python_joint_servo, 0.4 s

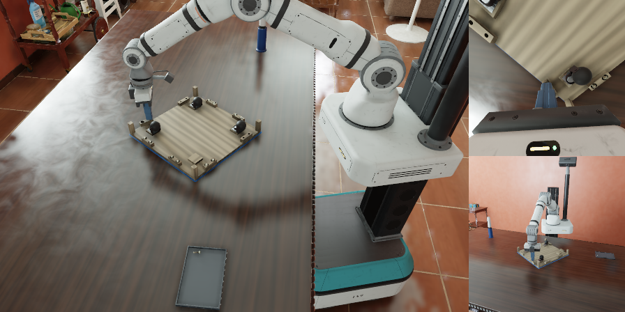R joints 16 59 65 0 56 167, 723 -192 38, 0 0 -100, 6 100 0, 0. Torso joints 455. Base. Camera 612 829 776, -13 -72 -68, -99 17 0
arm.servo_j([0.282, 1.034, 1.130, -0.002, 0.982, 2.923])
arm.gripper.move(0.000)
torso.move(0.455)
base.move(0.000, 0.000, 0.000)

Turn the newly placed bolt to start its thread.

arm.servo_j([0.282, 1.033, 1.133, -0.002, 0.978, 2.923])
arm.gripper.move(0.014)
